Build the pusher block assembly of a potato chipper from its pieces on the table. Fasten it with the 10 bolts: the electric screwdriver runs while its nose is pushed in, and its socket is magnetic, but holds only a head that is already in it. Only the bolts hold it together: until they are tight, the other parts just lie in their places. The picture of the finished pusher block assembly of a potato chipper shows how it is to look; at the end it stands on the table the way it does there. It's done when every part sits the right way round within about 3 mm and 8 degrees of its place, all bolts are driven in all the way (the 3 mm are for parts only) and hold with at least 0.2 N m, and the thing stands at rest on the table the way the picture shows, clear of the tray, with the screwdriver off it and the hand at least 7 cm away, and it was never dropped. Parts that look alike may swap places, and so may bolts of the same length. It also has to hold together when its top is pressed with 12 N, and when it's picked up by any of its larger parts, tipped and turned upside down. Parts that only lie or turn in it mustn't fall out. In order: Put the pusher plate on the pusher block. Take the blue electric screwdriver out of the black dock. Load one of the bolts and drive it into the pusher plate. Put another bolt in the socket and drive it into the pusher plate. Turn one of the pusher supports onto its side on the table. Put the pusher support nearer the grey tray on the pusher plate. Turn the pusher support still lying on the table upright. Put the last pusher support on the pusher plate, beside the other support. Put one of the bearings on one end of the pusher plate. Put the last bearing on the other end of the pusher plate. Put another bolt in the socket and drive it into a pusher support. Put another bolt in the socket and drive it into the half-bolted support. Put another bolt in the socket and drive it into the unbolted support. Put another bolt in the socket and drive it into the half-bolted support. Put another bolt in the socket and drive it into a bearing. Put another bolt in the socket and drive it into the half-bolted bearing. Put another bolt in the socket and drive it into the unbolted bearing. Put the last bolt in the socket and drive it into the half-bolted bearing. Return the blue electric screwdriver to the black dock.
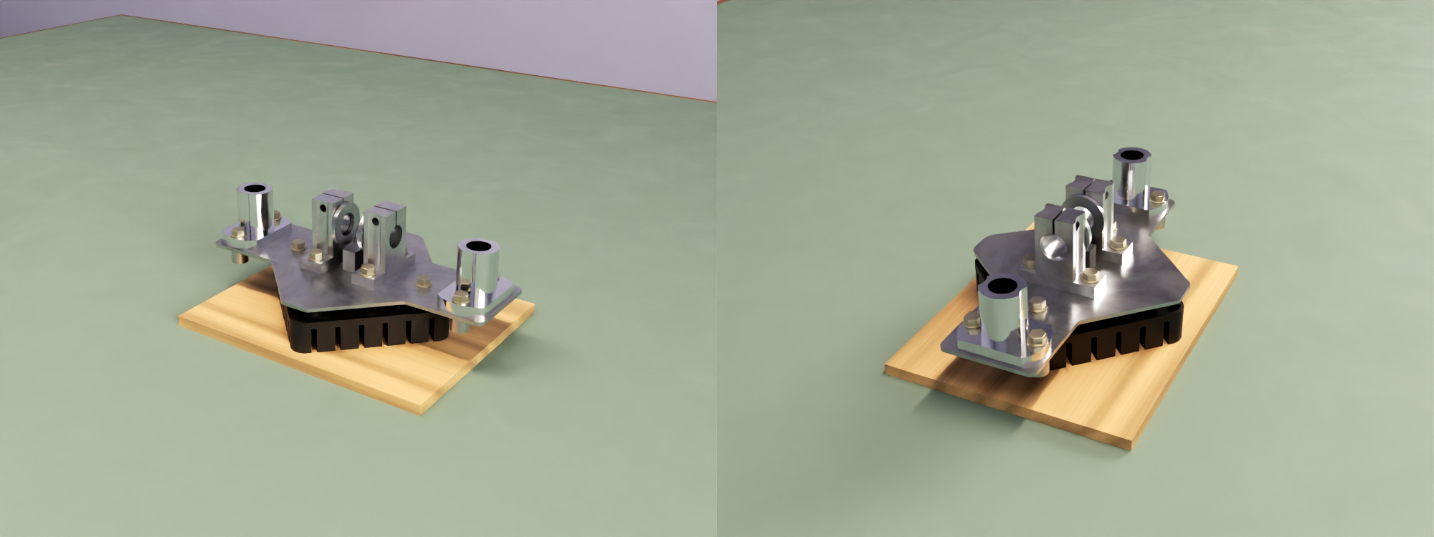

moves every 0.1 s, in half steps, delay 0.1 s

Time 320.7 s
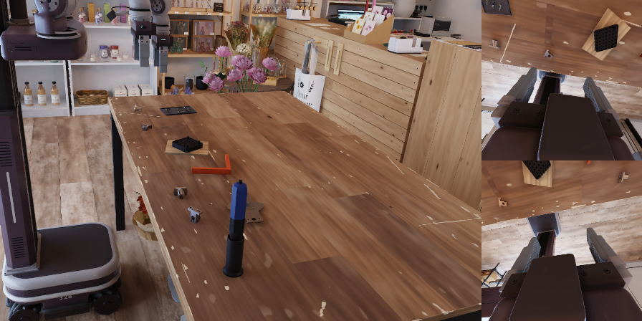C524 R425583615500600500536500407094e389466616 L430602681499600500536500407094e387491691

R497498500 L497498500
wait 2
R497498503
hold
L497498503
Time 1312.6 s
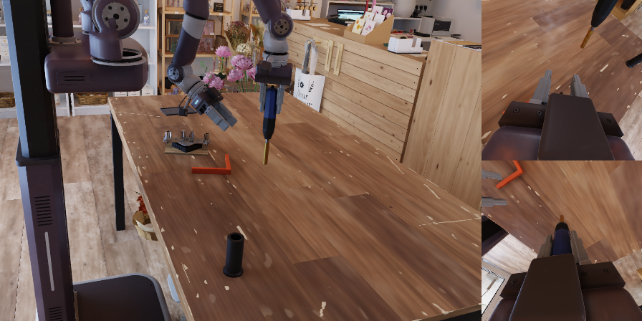C524 R527595550501600504599500484035e482484538 L501619580573558463455500411040e466517600

hold
hold
hold
hold
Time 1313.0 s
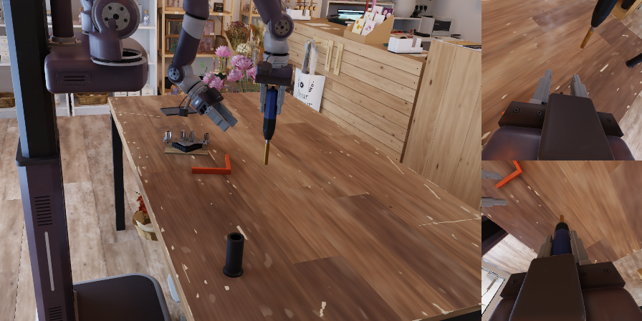C524 R527595549501600504599500484035e483484538 L501619580572558463455500411040e466517600

hold
hold
hold
R496496496
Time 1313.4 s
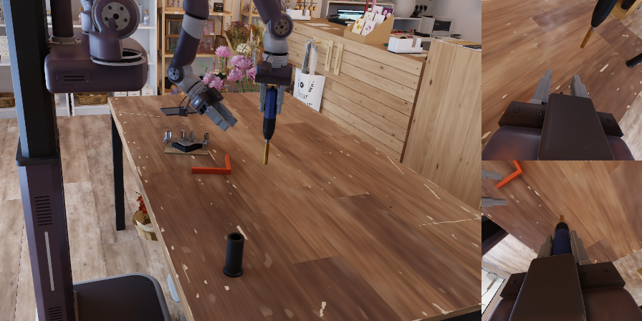C524 R527595549501600504599500484035e483484538 L501619580573558463455500411040e466517600

R493496484
R487496465
R482498439
R478498418
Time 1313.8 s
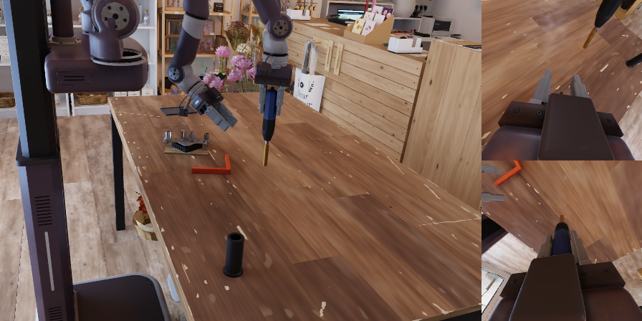C524 R526596544501600504599500484035e482483533 L501619580573558463455500411040e466517600

R473496400
R472498392
R472498395
R473496397
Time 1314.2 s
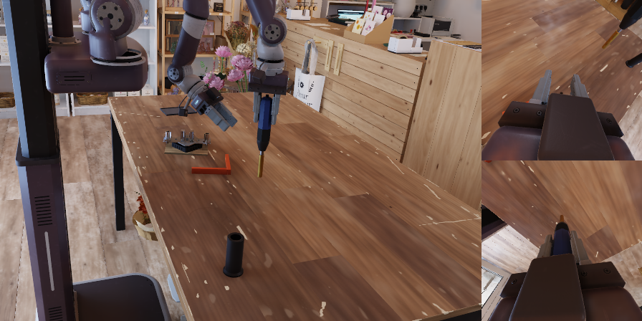C524 R521596522501600505599500484035e479482521 L501619580573558463455500411040e466517600

R473496397
R472496395
R469496395
R469494392
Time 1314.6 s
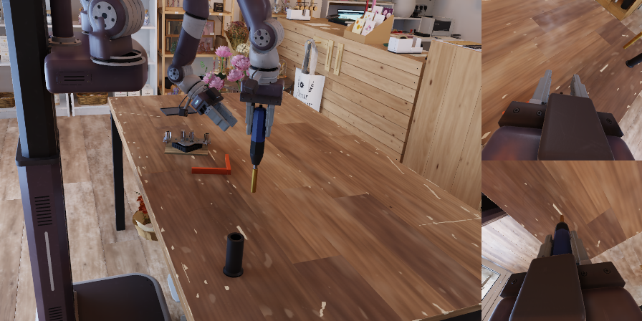C524 R516596500501600505599500484035e476482509 L501619580573558463455500411040e466517600

R472492392
R475494395
R476500402
R479506417
